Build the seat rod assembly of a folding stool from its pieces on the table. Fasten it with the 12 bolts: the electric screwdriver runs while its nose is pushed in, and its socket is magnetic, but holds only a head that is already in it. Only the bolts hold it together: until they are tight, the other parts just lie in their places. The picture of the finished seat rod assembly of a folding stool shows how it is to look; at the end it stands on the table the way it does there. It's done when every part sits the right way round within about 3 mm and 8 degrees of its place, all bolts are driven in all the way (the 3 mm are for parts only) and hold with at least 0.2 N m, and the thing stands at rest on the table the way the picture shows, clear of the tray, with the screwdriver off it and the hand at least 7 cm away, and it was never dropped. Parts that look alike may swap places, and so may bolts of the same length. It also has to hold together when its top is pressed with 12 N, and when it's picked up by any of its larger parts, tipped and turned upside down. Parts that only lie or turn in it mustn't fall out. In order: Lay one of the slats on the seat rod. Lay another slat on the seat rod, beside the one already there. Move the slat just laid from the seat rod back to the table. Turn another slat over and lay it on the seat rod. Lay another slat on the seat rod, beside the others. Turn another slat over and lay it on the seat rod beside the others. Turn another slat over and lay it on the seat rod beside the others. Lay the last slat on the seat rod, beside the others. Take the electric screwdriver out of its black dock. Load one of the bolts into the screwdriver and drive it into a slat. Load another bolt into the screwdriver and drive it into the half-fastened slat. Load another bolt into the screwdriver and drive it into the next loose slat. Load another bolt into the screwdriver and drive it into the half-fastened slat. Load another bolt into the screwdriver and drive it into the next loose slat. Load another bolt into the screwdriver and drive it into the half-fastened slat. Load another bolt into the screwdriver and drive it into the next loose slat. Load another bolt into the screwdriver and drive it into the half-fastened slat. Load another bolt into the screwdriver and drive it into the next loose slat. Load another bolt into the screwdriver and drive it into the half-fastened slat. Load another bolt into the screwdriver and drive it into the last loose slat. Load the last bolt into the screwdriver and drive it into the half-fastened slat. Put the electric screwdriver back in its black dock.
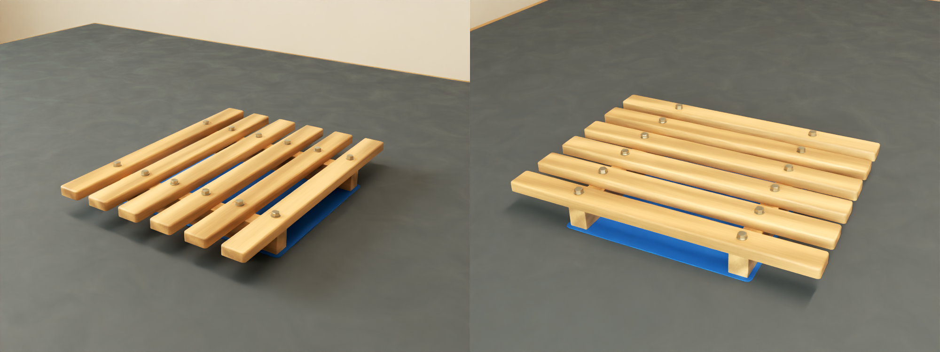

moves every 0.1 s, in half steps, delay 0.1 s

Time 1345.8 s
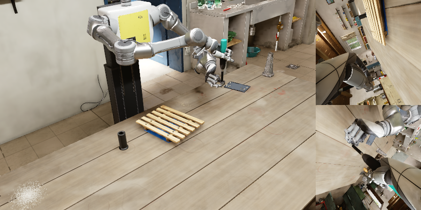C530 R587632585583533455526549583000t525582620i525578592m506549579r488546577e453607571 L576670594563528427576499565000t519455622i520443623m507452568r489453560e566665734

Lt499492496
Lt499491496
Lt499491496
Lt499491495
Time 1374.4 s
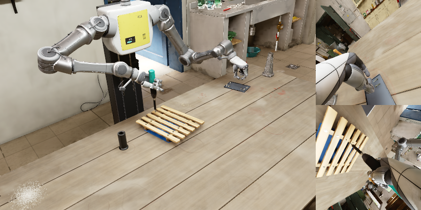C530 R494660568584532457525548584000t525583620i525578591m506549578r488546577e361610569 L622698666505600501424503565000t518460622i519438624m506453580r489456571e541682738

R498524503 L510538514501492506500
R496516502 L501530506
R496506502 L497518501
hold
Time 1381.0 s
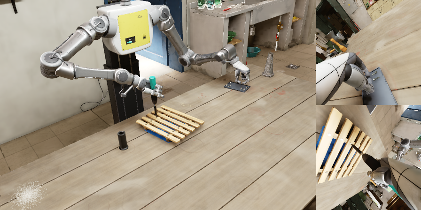C530 R495668568584532457525548584000t525583620i525578591m506549578r488546577e362617570 L625708669499600501420498560000t518460622i519438624m506453580r489456571e540683737

R500500504
R498500503
R496500502
R496500502
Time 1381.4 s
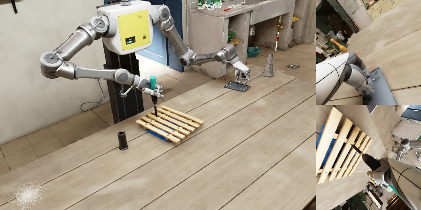C530 R495668568584533457525548584000t525583620i525578591m506549578r488546577e362617570 L625708669499600501420498560000t518460622i519438624m506453580r489456571e540683737

R497500505
R497500505
hold
R495500504
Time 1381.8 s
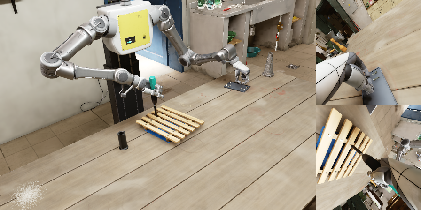C530 R494668569584533457525548584000t525583620i525578591m506549578r488546576e362617570 L625708669499600501420498560000t518460622i519438624m506453580r489456571e540683737

hold
hold
hold
R501498503
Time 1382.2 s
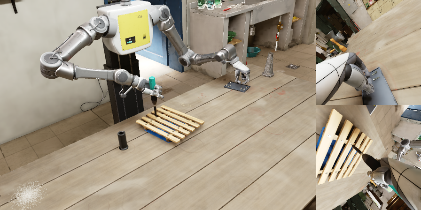C530 R494669569584533457525548584000t525583620i525578591m506549578r488546576e361617570 L625708668499600501420498560000t518460622i519438624m506453580r489456571e540683737

R502498501
hold
hold
hold
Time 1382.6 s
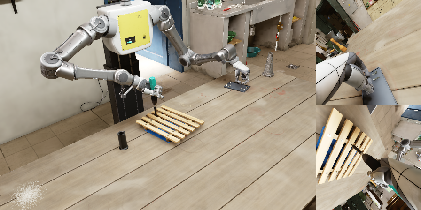C530 R494669569584532457525548584000t525583620i525578591m506549578r488546576e361617570 L625708669499600501420498560000t518460622i519438624m506453580r489456571e540683737

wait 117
R498498503
R498502503
R500504504
R501504503
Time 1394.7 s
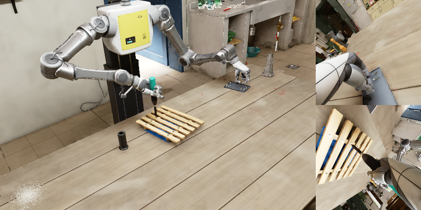C530 R494669569584532457525548584000t525583620i525578591m506549578r488546576e361618570 L625708669499600501420498560000t518460622i519438624m506453580r489456571e540683737

R501504503501500503500
R498504503
R498506503
R499506502
